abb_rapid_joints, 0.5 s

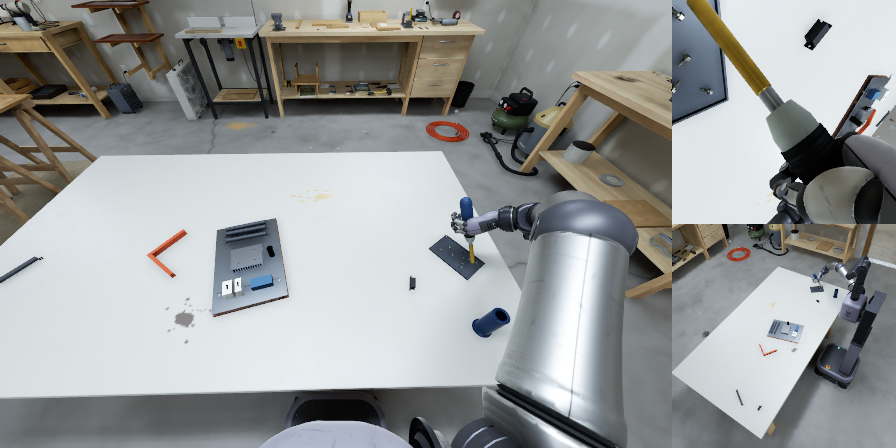R joints 113 28 -27 60 -107 76 -38, 587 -372 901, 86 17 -48, -38 85 -38, 0, tips 14 56 98, 17 60 104, 4 32 102, -11 46 101. Torso joints 750. Base. Head 0 50. Camera 129 -3 1419, 65 0 -76, 0 -100 0
MoveAbsJ [112.7,27.7,-27.2,60.1,-107.2,75.9,-38.1], vmax, fine, tool0;
g_MoveTo 0.0;
Set_thumb [14.1,55.8,97.9];
Set_index [17.5,60.4,104.1];
Set_middle [4.2,31.9,101.9];
Set_ring [-10.6,45.6,101.2];
Set_torso [749.6];
Set_base [0.0,0.0,0.0];
Set_head [-0.1,49.6];

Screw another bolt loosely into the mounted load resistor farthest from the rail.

MoveAbsJ [124.4,29.4,-31.4,80.2,-103.1,66.3,-44.6], vmax, fine, tool0;
Set_thumb [15.2,67.6,90.1];
Set_index [17.2,52.5,102.6];
Set_middle [4.2,28.8,99.6];
Set_ring [-10.6,43.6,100.2];
Set_base [0.0,-0.2,0.0];
